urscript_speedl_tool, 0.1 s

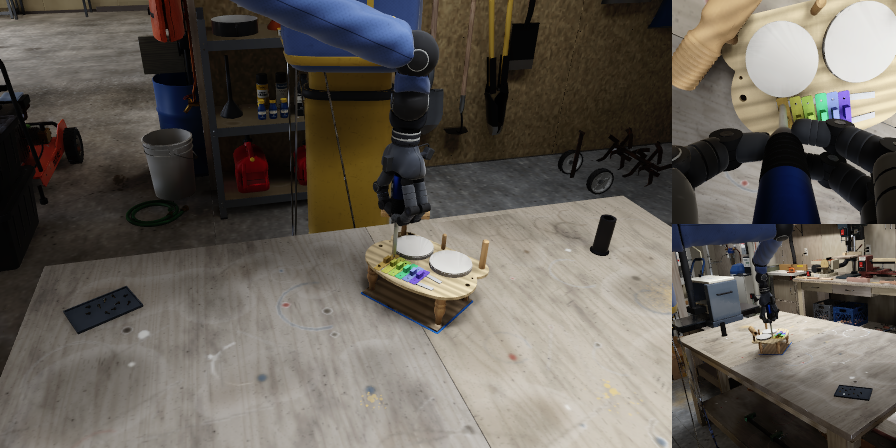R 135 597 1067, -5 100 -5, 54 -1 -84, 13, tips 0 -21 158, 15 15 159, -15 14 159. Base. Camera 793, 0 50 87, 100 0 0

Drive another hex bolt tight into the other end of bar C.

speedl(in_tool([0.006, -0.007, 0.011, 0.00, 0.00, 0.00]), a=5)
rq_move(254)
set_thumb([0.000, 0.000, 0.000])
set_index([0.000, 0.000, 0.000])
set_middle([0.000, 0.000, 0.000])
set_base([0.000, 0.000, 0.00])
